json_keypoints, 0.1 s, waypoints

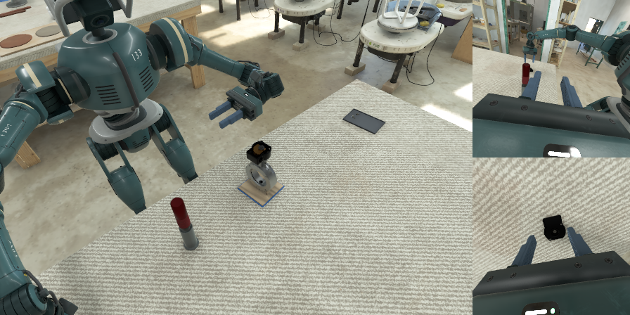R 588 -429 84, 0 1 -100, -88 -48 0, 62. L 428 131 316, 0 -100 -9, -100 0 0, 40. Base. Camera 974 -211 836, -56 40 -73, 63 78 -5
{"right": {"points": [588.0, -430.3, 203.6, 624.0, -409.7, 83.7, 551.8, -449.3, 83.5]}, "left": {"points": [428.4, 250.7, 326.9, 398.0, 131.3, 316.2, 457.9, 131.0, 316.2]}, "base": [0.0, 0.0, 0.000]}

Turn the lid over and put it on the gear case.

{"right": {"points": [585.2, -433.4, 156.9, 621.3, -413.1, 37.0, 548.9, -452.3, 36.8]}, "left": {"points": [428.8, 250.5, 327.4, 398.2, 131.2, 316.1, 458.1, 130.9, 316.1]}, "base": [0.0, -0.1, 0.000]}
